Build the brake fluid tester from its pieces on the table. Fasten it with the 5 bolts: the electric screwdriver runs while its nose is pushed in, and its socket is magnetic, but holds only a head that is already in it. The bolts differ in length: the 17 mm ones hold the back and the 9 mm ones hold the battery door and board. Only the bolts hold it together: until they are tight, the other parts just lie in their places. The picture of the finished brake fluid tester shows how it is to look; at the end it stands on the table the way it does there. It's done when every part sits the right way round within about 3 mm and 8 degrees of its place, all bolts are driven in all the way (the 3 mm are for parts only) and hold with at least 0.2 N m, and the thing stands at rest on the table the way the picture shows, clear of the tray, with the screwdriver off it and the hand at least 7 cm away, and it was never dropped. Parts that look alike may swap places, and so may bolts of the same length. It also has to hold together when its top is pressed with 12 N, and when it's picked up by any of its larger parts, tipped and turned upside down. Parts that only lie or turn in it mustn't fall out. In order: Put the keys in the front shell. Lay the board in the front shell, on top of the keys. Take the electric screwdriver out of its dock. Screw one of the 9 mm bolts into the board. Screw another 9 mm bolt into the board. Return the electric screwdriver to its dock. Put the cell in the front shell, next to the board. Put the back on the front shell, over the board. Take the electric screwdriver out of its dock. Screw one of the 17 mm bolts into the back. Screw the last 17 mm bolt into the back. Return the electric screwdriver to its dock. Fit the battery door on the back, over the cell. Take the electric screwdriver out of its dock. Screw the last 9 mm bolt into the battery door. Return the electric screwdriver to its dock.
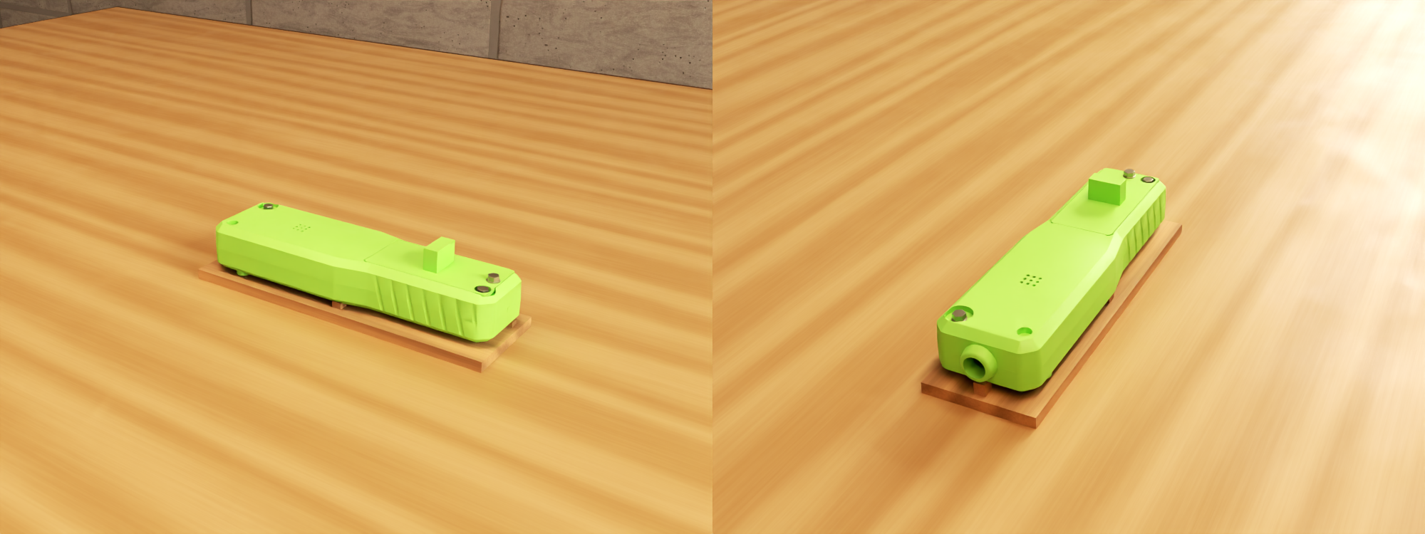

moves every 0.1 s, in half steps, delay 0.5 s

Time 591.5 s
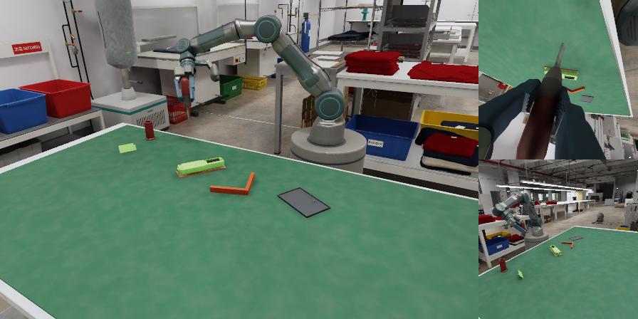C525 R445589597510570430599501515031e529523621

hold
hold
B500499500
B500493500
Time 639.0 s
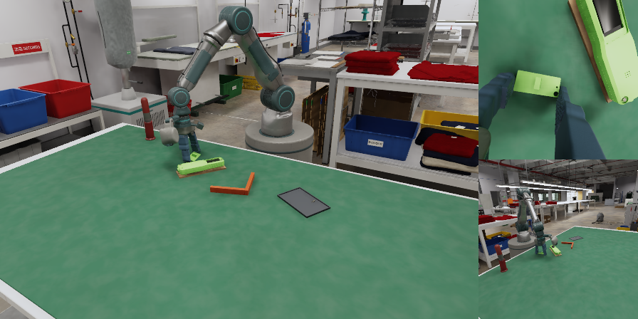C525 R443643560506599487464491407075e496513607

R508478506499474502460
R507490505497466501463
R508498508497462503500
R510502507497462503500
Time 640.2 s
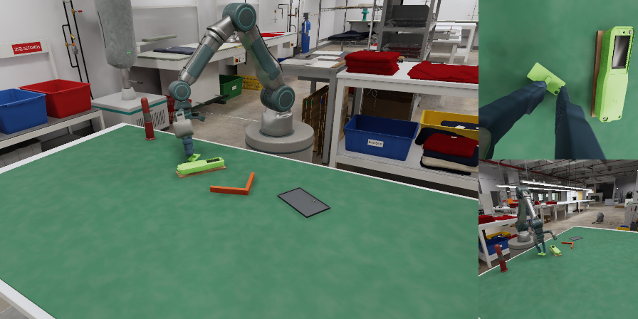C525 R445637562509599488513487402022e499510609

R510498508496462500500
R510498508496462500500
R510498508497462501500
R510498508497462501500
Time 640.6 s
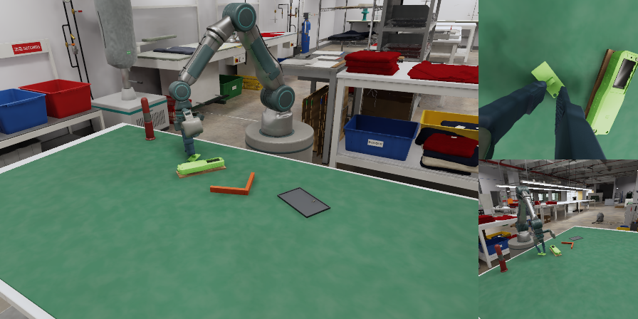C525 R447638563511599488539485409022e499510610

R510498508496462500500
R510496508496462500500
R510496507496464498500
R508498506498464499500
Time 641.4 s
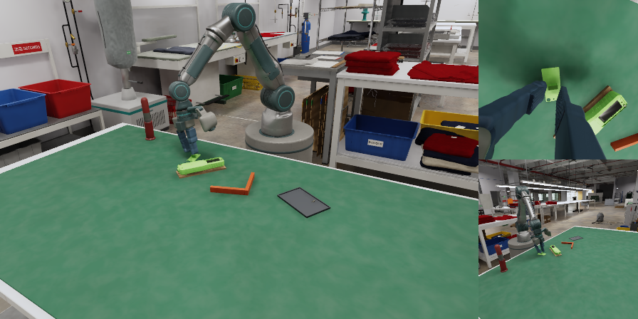C525 R450637566517598490580481444022e499510610

R502498501500492500500
hold
hold
hold
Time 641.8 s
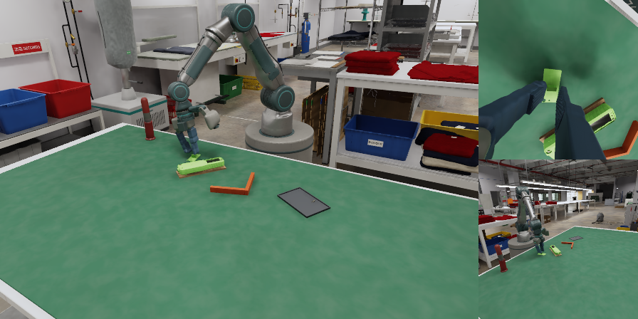C525 R451638567519598492589479460022e498511610

hold
hold
hold
hold
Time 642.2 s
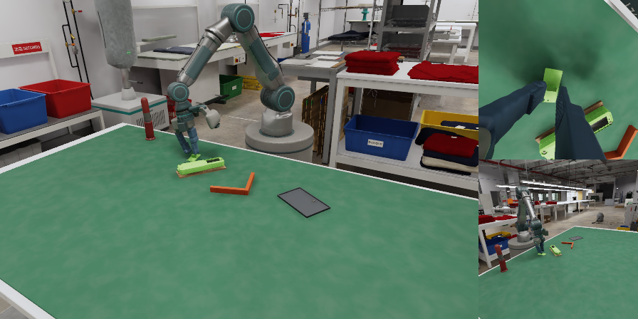C525 R451638567519598493591479463022e498511609

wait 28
R504496502
R504488502
R502478501
R502466501
R502460501
R504462502
R504472502500498500500
R504486502500494500500
R504496502500490500500
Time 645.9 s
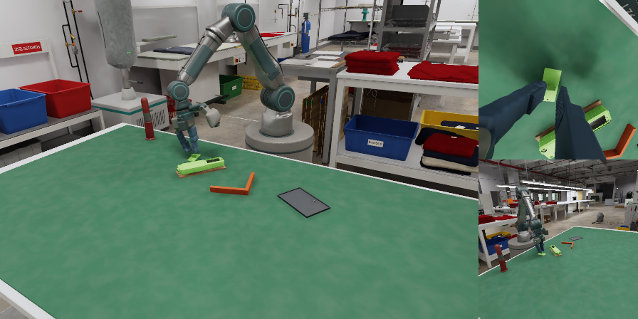C525 R451635567519598493591479463022e500510611

R504498502500490500500
R504498502500492500500
R502498501
R502498501499498502500
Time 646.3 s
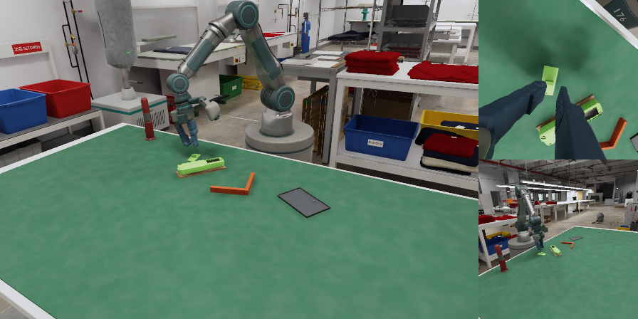C525 R451629567519598493591479464022e502508612

hold
hold
hold
hold
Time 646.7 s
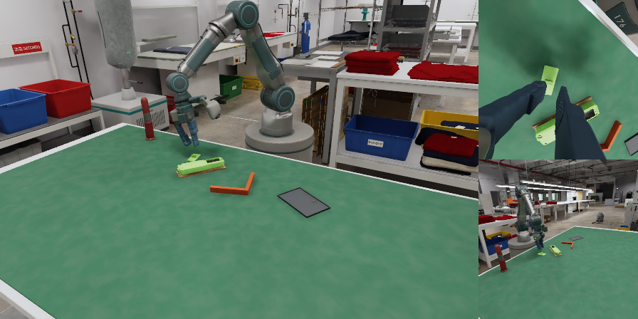C525 R451629567520598494593479470022e502508612

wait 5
R503506499
R504520500
R504534500
R504540502
R502538501500498500500
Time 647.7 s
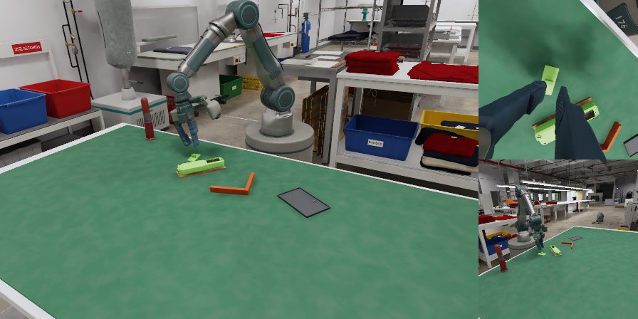C525 R451629567519598494593480470022e502508612

R499528502
R499514502500500500500
R501504503
hold
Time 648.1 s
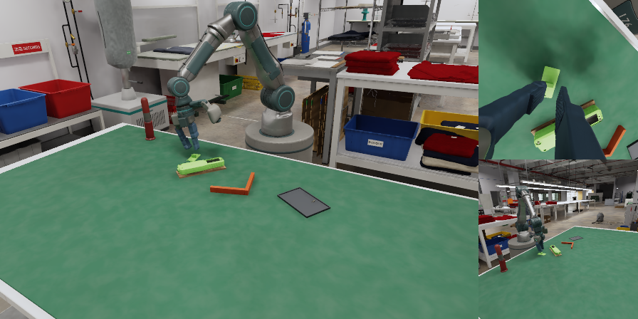C525 R451635567519598494593480470022e499510610

hold
hold
hold
hold
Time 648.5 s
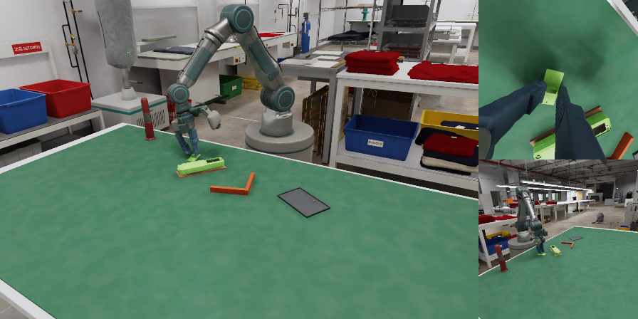C525 R451640567520598494593479471022e497512609

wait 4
R502500501
R502504501
R502508501
R502508501
R502506501
R503504499
R503504499
hold
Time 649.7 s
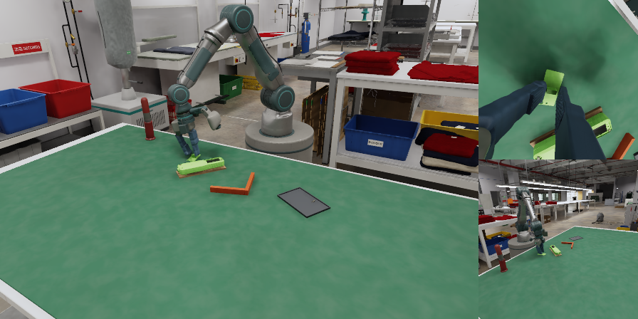C525 R451641568520598494593479471022e496512608

R504502502
R504502502
R504502502
R502498501
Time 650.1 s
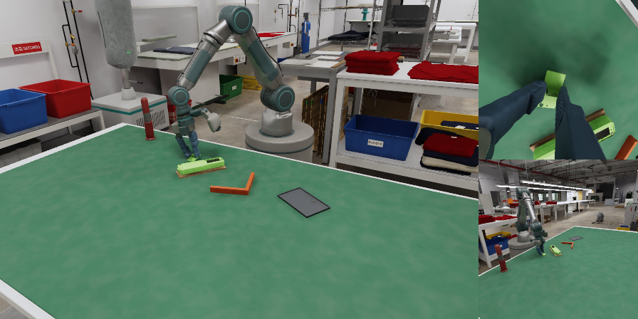C525 R451642567520598494593479471022e495513608

hold
hold
hold
hold
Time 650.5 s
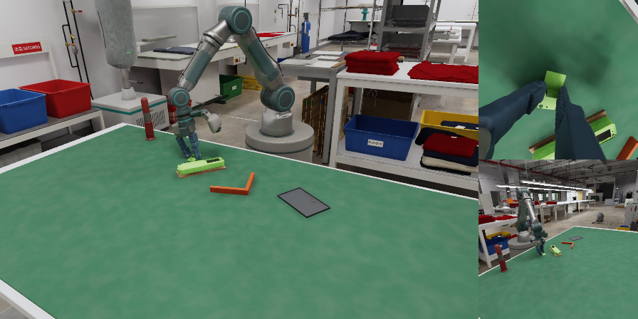C525 R451643567520598494593479471022e495513608

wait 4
R502498501
R500498500500500500490
R500498500500500500490
R500498500500500500490
R502498501
R502496501500500500490
R502490501
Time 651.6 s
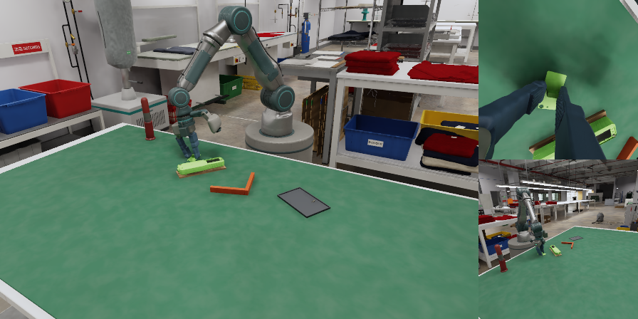C525 R451643567520598494593479471022e495513608

R502480501
R504466502
R504458502
R502462501500500500493
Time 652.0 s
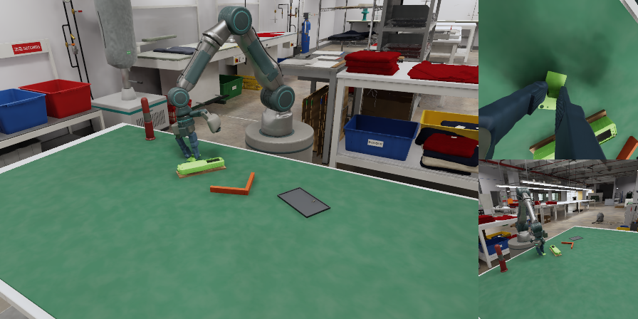C525 R451643567520598494593479471018e495513608

R502474501
R502486501
hold
hold
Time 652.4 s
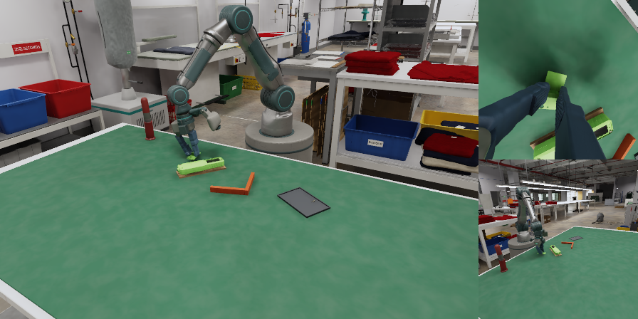C525 R451639568520598494593479471016e498511610

hold
hold
hold
hold
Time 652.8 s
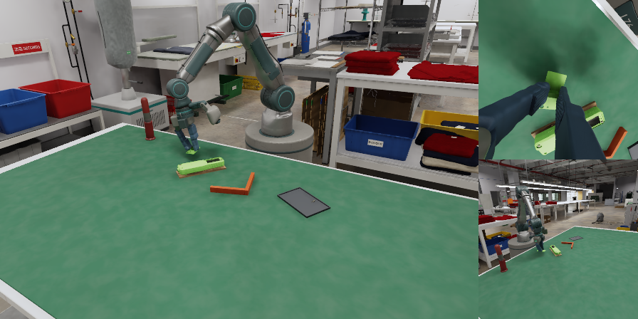C525 R451634568520598494593479471016e499510610

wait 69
R502498501499496502500
R503496499499492502500
R506496496500484500500
R509496495502476501500
R511498494502468501500
R513496495500462500500
R513496495500460500500
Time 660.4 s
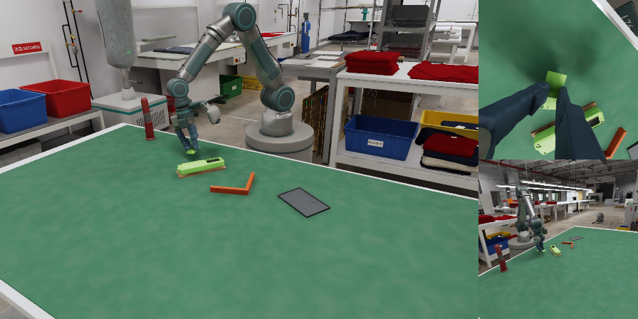C525 R451634568520598494594479473016e499510610

R510494496500460500500
R511494494500460500500
R513496495500460500500
R512496497500460500500
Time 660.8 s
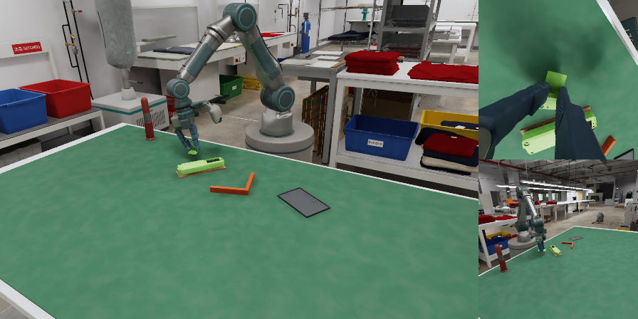C525 R453634566520598499598480494016e500510608

R512496497502460501500
R511494494502460501500
R509496493500460500500
R509494493500460500500
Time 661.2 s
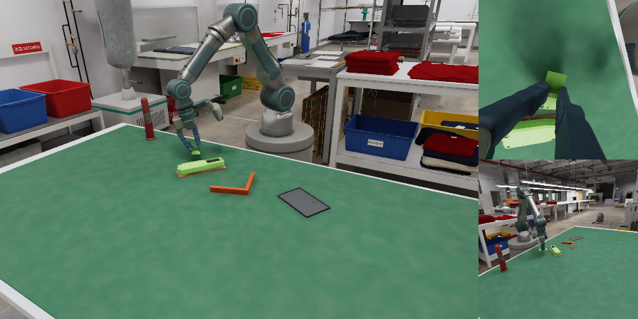C525 R454634565520598505595479522016e501511606

R510494496499462502500
R511492494499462502500
R511494494500460500500
R509496493500460500500
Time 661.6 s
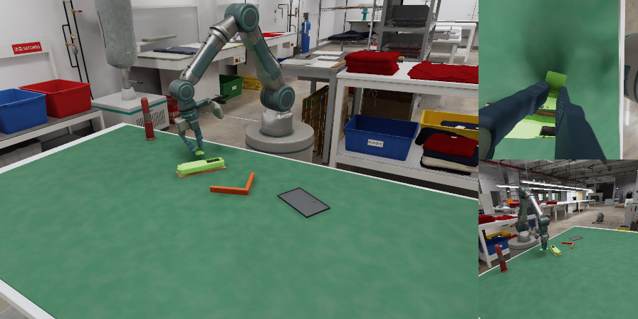C525 R456633564518598511585479548016e502511604

R509496495500460500500
R509496495499460502500
R509496493499460502500
R512496492500460500500
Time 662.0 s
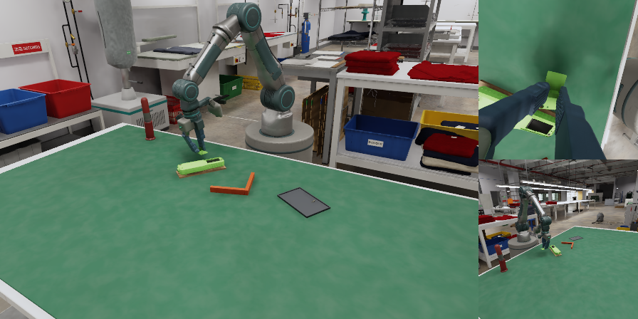C525 R458632563514598515569480569016e504510603

R511496494500460500500
R511496494500460500500
R509494493499460502500
R509494493499460502500
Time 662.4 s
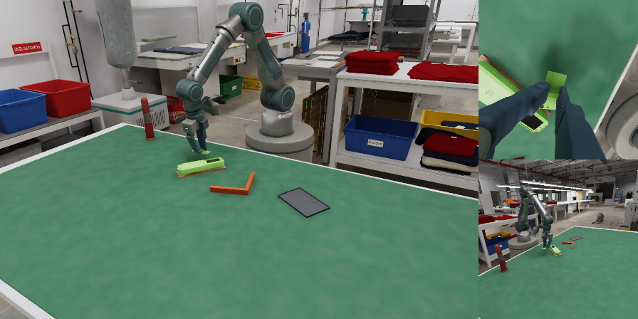C525 R460632561508598518546480586016e507510602

R511494494500460500500
R511496494500460500500
R510496491500462500500
R510496491499462502500
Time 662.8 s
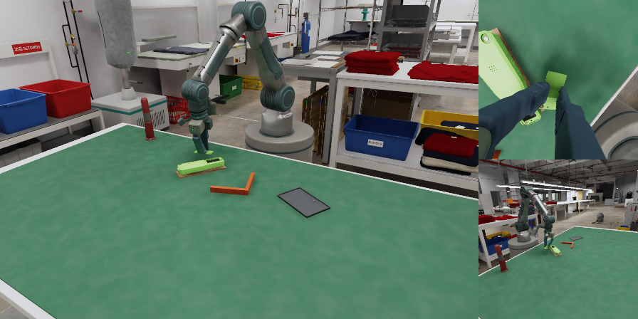C525 R461632560503598520520480596016e509509601

R509496493499462502500
R508496497499466502500
R508496497500472500500
R505498498500480500500
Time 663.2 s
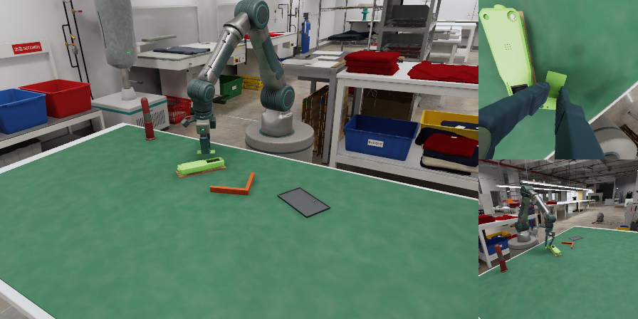C525 R463631558497598520492480598016e512508602

R504498500500486500500
R502496501498492499500
hold
hold
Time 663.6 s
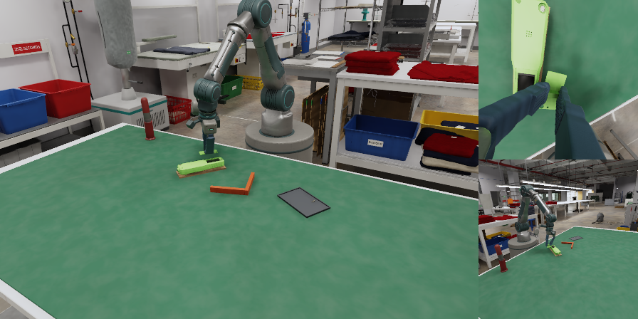C525 R465631557492598519469480593016e515507602

hold
hold
hold
hold
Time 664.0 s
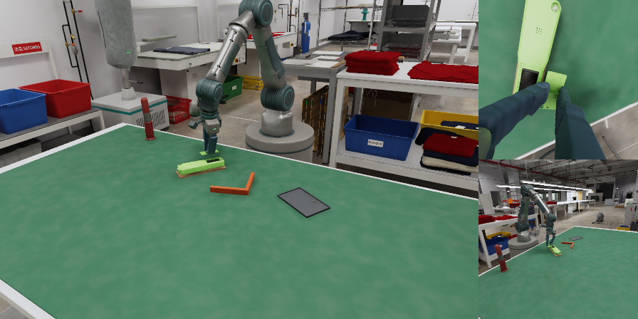C525 R465631556491598517463481591016e515506603

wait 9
R503498499
R507498490
R512498477
R517496464502500501500
R522498459
R519504465
R514508478
R507510490
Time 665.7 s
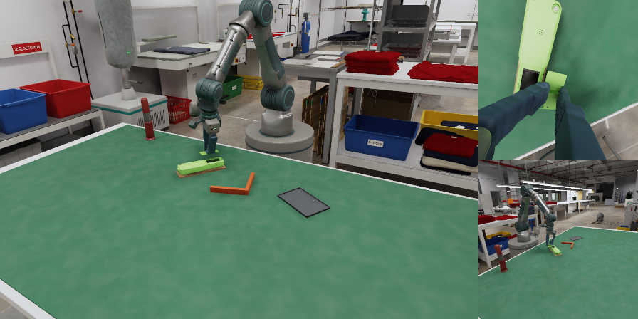C525 R466631555491598517463481591016e515507602

R503508497
hold
hold
hold
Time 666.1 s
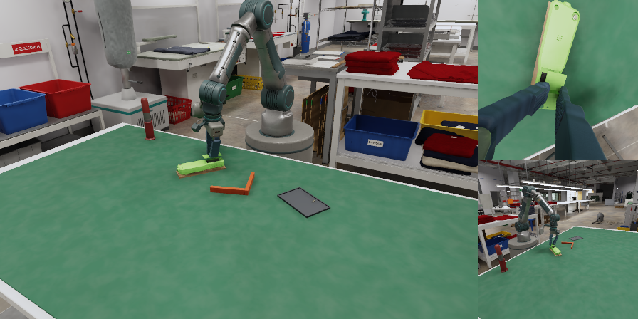C525 R469631547491598519463479591016e516509597

hold
hold
hold
hold
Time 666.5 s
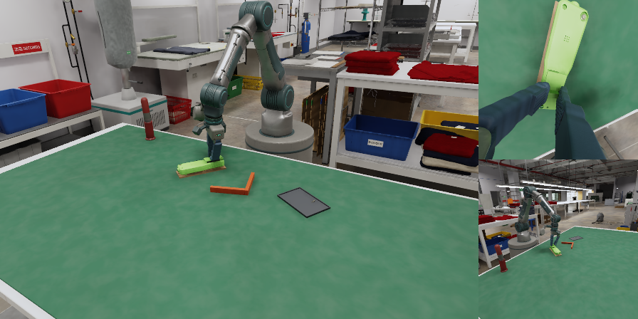C525 R470633546491598518463480591016e515509596

R500502500
R500504500
R500506500
hold
R502502501
hold
R502500501
hold
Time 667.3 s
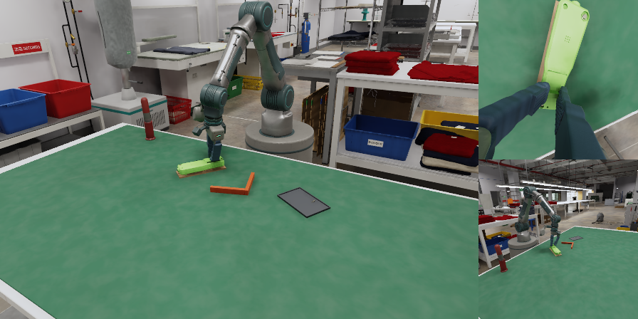C525 R469634546491598518463480591016e515510596

R501498503
hold
hold
hold
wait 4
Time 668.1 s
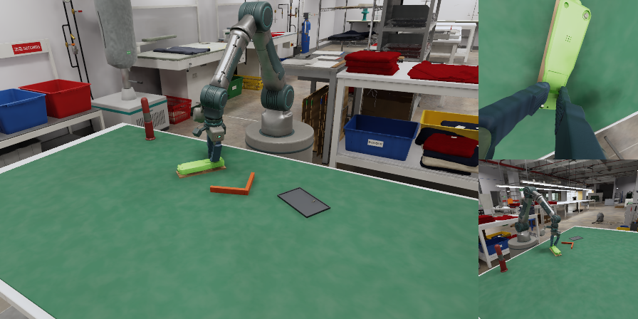C525 R470634546491598518463480591016e515510595

R500500500
R500502500
R502502501
hold
R504502502
R503502503
R502502505
R501504507
R500504506
R498504504
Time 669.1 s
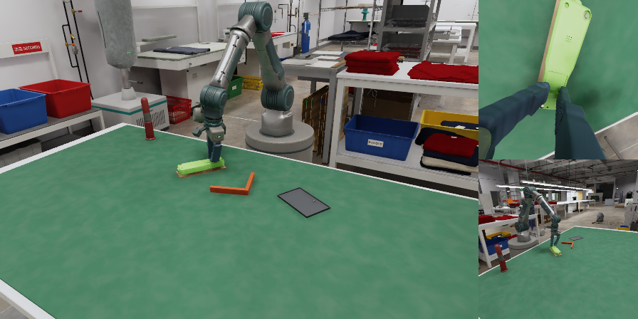C525 R470635546491598518463480591016e515510595

hold
R498500499
R501500498
R503500497
R505500498
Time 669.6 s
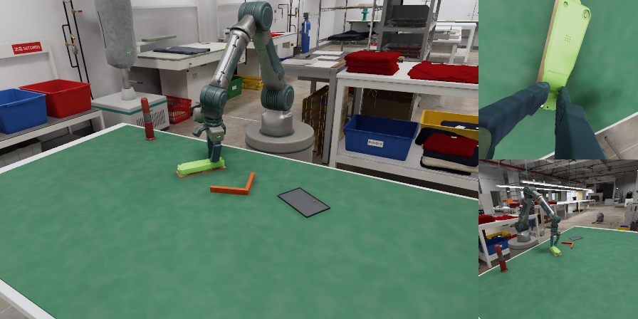C525 R469635547491598518463480591016e515510595

R506500500
R505500504
R504500506
R500500506
R498502506
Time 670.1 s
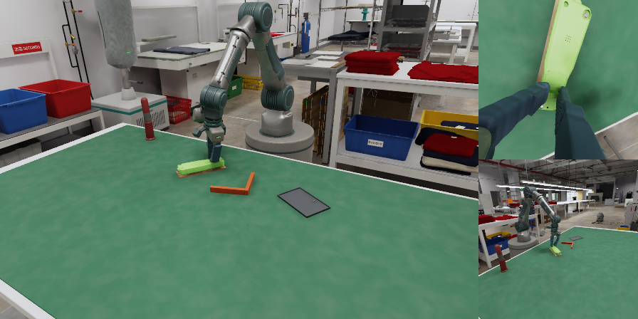C525 R469635546491598519463479591016e515510595

R497502501
R498500499
R499500497
R501502498
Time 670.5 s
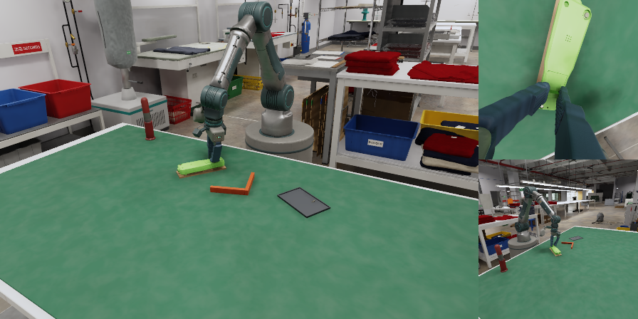C525 R470635546491598518463480591016e515510595

hold
hold
hold
hold
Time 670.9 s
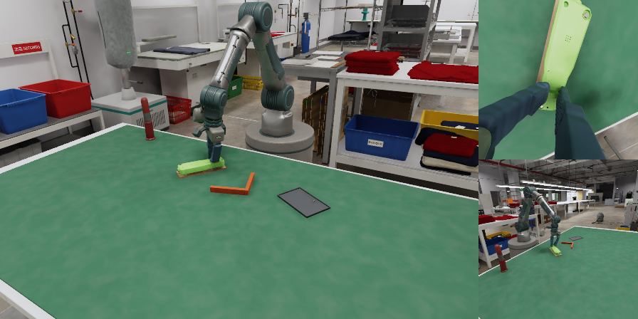C525 R469635546491598519463479591016e515510595

hold
hold
R501502498498500499514
R500502500498500499505
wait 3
R500500500499498502500
hold
R502490501
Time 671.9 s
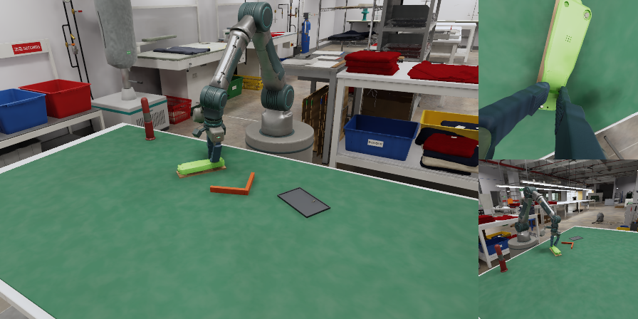C525 R470635546491598518463480591031e514510595

R501478503500500500540
R503462508
R506452516
R518450534
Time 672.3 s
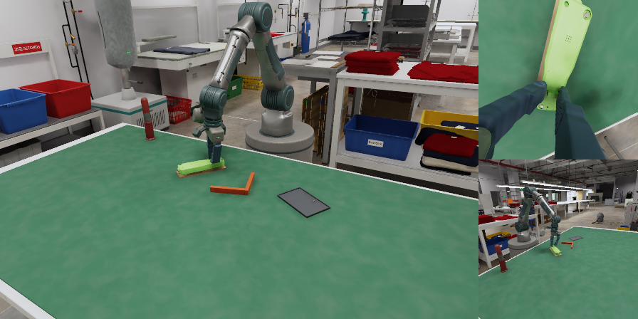C525 R469635546491598518462480590021e515510595

R529454549
R533462551
R529470540
R520480526
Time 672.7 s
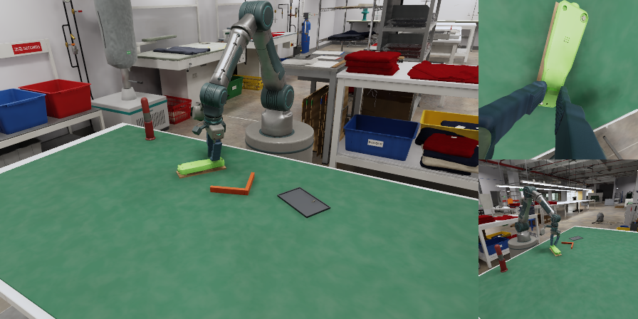C525 R470630547491598518462480590037e517508599

R511486515
R505492509
hold
hold
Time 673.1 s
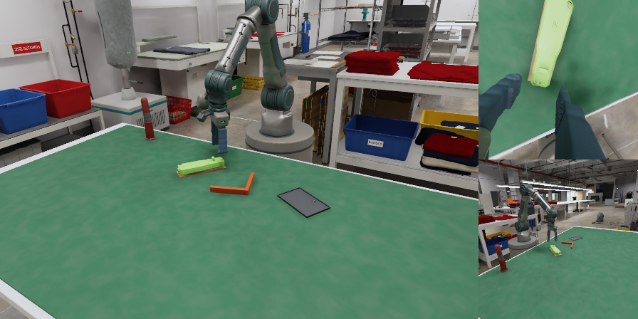C525 R475622556491598518462480590061e524502609

R502498501
hold
hold
hold
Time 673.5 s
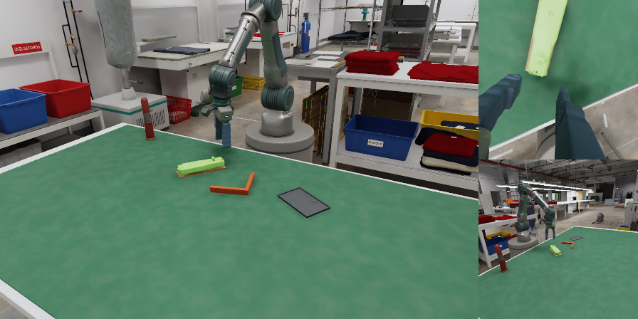C525 R477620559491598518462480590061e525501612

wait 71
R502494501
R500482500
R500464500
R500438500
R500416500
R497402503500502500500
R488398508501506498500
